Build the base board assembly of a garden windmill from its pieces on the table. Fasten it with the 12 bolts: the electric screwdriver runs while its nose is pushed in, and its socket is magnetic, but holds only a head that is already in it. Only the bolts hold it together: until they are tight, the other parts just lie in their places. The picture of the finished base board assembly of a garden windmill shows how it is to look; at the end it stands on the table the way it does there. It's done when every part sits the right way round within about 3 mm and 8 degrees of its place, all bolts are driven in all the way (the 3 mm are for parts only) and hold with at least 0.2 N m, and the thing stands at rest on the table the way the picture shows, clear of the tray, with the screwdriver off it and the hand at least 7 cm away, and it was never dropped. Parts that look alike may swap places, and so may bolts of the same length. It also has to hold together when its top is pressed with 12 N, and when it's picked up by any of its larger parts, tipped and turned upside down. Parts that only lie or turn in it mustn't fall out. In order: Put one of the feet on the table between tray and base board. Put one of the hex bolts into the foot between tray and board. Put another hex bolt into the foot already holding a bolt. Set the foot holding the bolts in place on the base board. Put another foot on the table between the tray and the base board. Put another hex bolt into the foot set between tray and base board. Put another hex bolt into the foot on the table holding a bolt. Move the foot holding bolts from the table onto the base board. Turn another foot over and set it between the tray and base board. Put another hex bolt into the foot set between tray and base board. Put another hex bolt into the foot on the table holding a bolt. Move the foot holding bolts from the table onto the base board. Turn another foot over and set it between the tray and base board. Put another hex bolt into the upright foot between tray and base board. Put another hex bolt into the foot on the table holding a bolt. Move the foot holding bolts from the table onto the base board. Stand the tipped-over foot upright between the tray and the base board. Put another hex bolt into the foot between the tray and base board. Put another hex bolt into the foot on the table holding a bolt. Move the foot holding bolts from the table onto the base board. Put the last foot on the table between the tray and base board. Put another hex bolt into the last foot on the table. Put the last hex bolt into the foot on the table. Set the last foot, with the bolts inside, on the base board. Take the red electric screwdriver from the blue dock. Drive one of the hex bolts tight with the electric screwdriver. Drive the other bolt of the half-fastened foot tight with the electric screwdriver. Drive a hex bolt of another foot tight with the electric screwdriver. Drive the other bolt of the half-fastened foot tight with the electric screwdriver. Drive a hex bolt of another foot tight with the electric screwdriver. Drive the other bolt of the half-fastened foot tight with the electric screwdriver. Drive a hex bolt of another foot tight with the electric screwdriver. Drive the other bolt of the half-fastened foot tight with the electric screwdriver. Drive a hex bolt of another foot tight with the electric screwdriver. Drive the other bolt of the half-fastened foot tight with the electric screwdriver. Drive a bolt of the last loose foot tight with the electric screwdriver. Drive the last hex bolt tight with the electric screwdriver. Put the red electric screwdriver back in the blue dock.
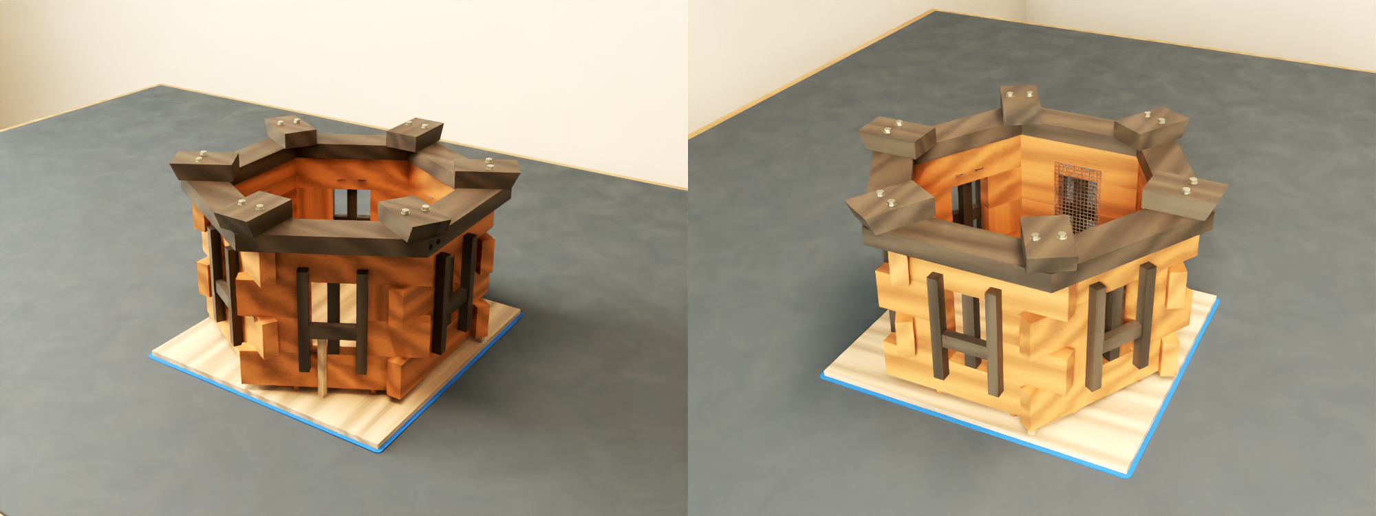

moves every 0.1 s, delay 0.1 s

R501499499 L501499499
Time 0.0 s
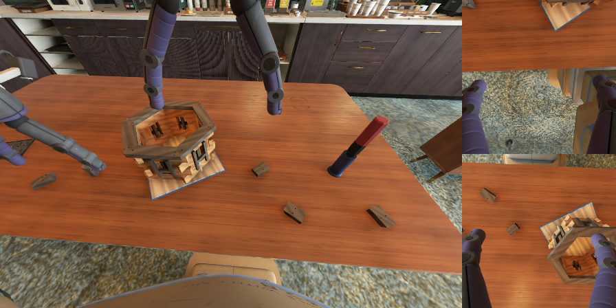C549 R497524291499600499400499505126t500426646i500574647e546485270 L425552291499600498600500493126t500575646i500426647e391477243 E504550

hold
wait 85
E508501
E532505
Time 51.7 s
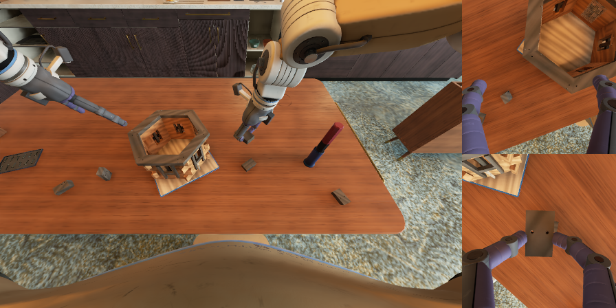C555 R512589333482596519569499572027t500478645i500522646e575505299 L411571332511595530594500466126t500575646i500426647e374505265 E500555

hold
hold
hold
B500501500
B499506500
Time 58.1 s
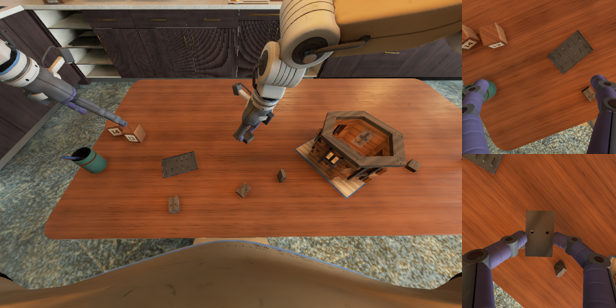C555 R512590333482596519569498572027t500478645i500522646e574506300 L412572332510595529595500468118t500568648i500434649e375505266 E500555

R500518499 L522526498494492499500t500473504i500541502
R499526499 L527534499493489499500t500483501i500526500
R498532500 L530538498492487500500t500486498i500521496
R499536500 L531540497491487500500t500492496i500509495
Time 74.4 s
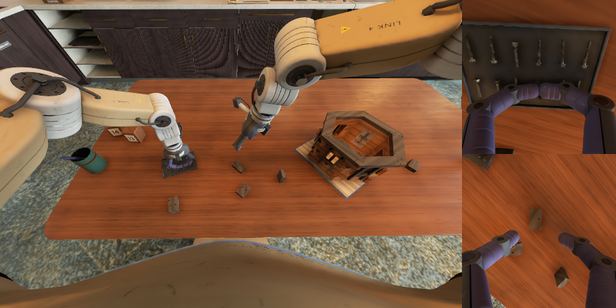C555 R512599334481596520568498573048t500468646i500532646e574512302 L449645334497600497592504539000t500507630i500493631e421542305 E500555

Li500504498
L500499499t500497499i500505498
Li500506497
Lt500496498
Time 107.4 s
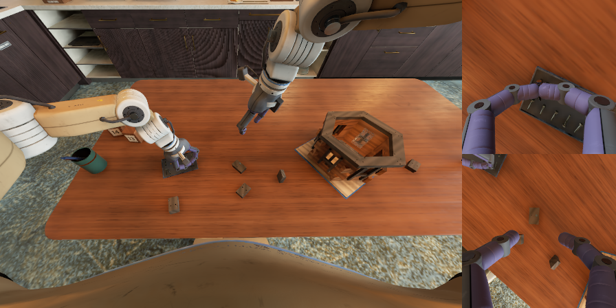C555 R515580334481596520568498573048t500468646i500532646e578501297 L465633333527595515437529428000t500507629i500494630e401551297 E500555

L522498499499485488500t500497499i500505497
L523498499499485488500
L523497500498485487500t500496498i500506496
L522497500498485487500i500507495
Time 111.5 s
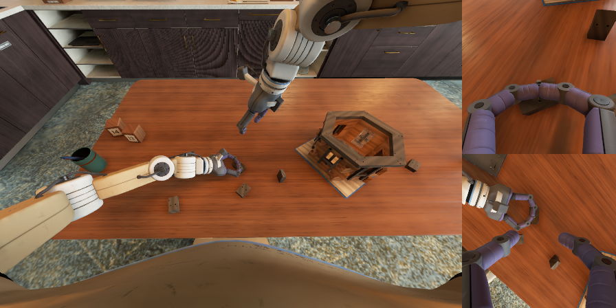C555 R515579334481596520568498573048t500468646i500532646e577500297 L510638335578552535541500409000t500507630i500494630e410587280 E500555

hold
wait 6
L500499500
L500499500500500499500e501497504
hold
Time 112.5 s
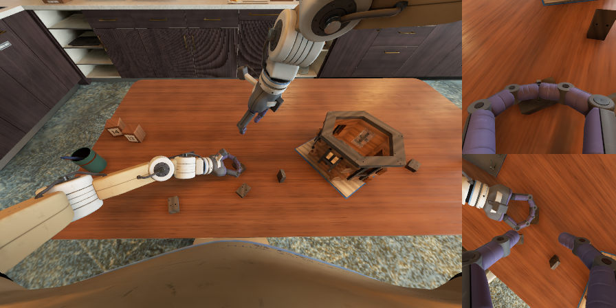C555 R515579334481596520568498573048t500468646i500532646e577500297 L510638335578552535541500409000t500507630i500494630e409587280 E500555

L500498499500500500500
hold
hold
hold
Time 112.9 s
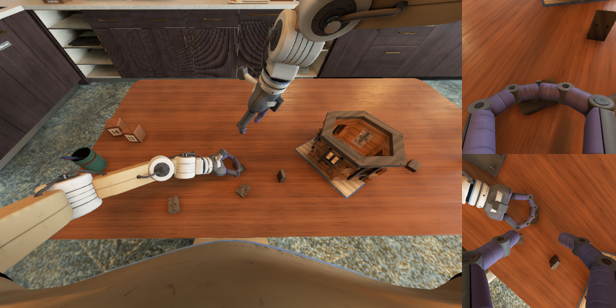C555 R515579334481596520568498573048t500468646i500532646e577500297 L510638335578552535541500409000t500507630i500494630e409587280 E500555

hold
hold
hold
hold
hold
hold
L500499499
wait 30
Li500505496
hold
hold
hold
hold
hold
L500501499
L500503499
L501503499501500498500
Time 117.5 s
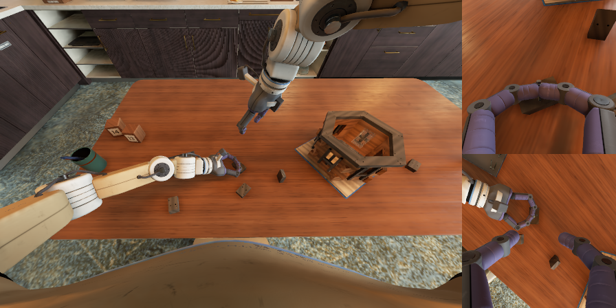C555 R515579334481596520568498573048t500468646i500532646e577500297 L510639335578552535541500409000t500507629i500494630e409587280 E500555

L500501499503500495500
L499500499504500492500t500499500
L498500498504500490500
L498501498505500489500
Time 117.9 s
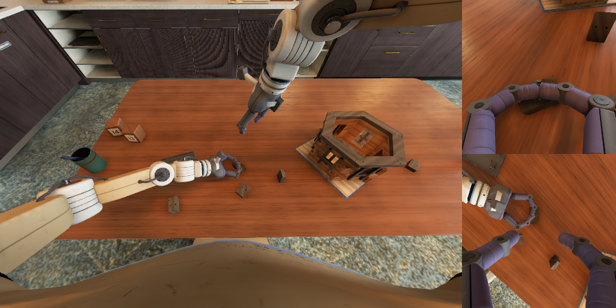C555 R515579334481596520568498573048t500468646i500532646e577500297 L510639335584540538541500409000t500507630i500494630e409590277 E500555

L499501498506500488500t500498499i500506496
L499501498506500487500i500507495
L498502498506499487500t500497499i500506496
L498502498504499491500t500499500i500502499
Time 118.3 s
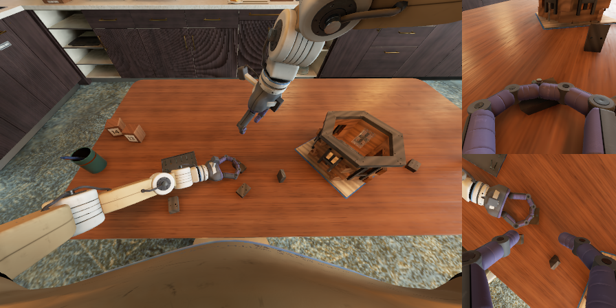C555 R515579334481596520568498573048t500468646i500532646e577501297 L509640334589524540541500409000t500507630i500494630e412594272 E500555

L500500498502500496500t500501500i500499500
Lt500504500i500496500
L500499499t500506500i500494500
Lt500508500i500492500
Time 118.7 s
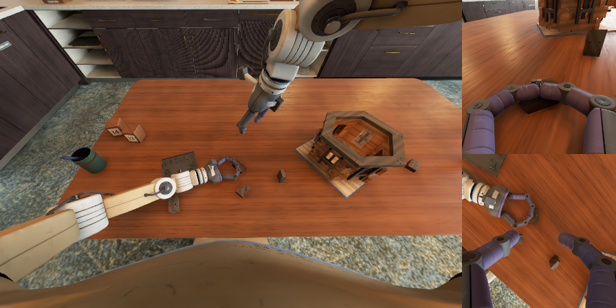C555 R515579334481596520568498573048t500468646i500532646e577501297 L509640334589520540541500409003t500510630i500491630e413595271 E500555

hold
hold
hold
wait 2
L498497498
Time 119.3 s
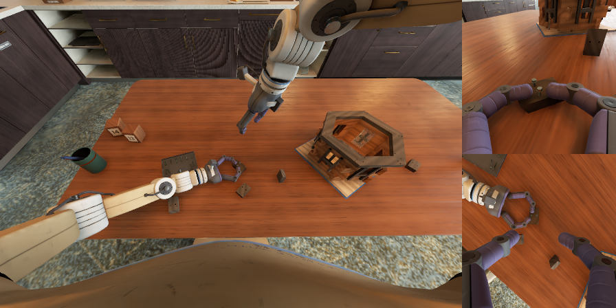C555 R515579334481596520568498573048t500468646i500532646e577501297 L509640334589520540541500409014t500516630i500485630e413595271 E500555

L495495497
R500503499 L492487496
R500510498501500501500 L491477496
R500521497503500503500 L486469497499500502500
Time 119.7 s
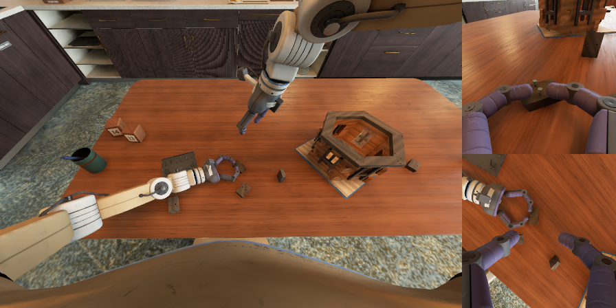C555 R515581334481596521568498573048t500468646i500532646e578502298 L506635333589520540541500409015t500516630i500485630e407594270 E500555

R500532496504500504500 L480465498498500505500e467479505
R500541496505501505500 L475465499497500508500
R500546496506501506500 L473466499496501509500
R500550495506500507500 L471467499496501509500
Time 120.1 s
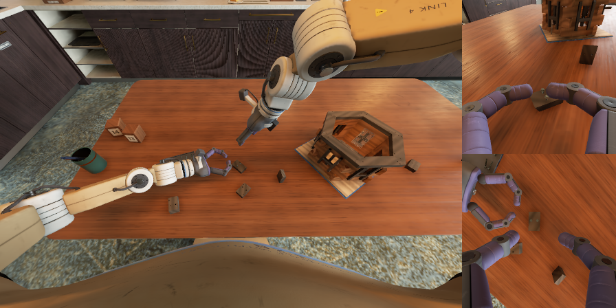C555 R514598333475593527569498572048t500468646i500532646e582513302 L496622333586531540542500409015t500516630i500485630e393584271 E500555

R499551495506500506500 L470468499496501509500
R499550495506500506500 L469468499496500509500
R499548495506501506500 L470468499496500509500
R500543496505501505500 L474471499496501508500
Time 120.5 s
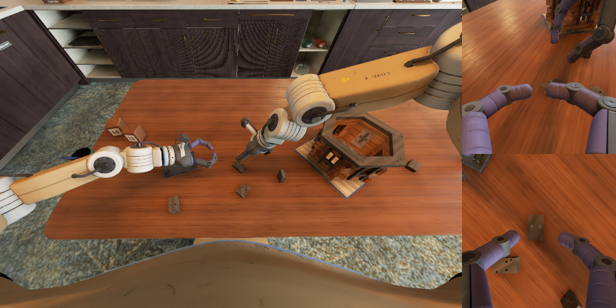C555 R513618332468588534569498572048t500468646i500532646e585530305 L483610333581544538542501409015t500516630i500485630e381572272 E500555

R501537497503500504500 L478476499496501507500
R501529498502500502500 L483481500497501505500
R500518498 L490487500498501503500
R500508498 L496492499499500502500
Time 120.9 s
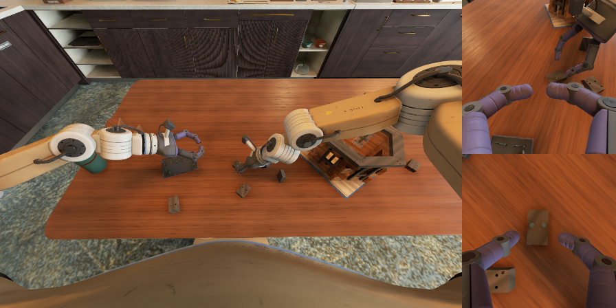C555 R513631331465586536570498572048t500468646i500532646e585540305 L476602333578551536542500409015t500516630i500485630e377563272 E500555

hold
L501498499
hold
hold
hold
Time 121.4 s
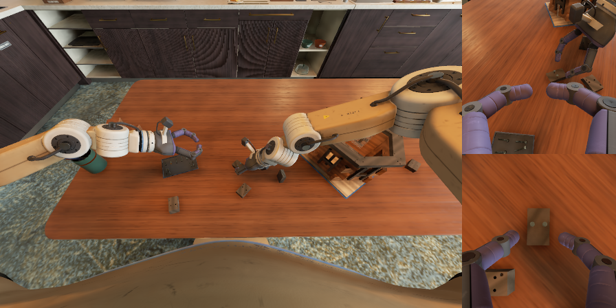C555 R513632331465586537570498572048t500468646i500532646e585541305 L475602333578552536542500409015t500516630i500485630e377563273 E500555

hold
hold
hold
hold
hold
hold
hold
R501499499
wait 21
R500500499
R499504501500499500500
R498509502500498500500
R496514503
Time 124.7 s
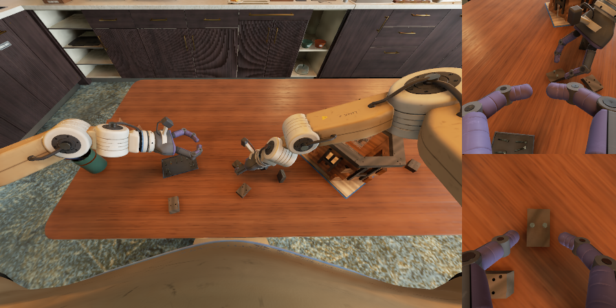C555 R512635332465586536569498573048t500468646i500532646e585543305 L475602333578552536542500409015t500516630i500485630e377563273 E500555

R495516504
R496512503
R497508502
R499503501
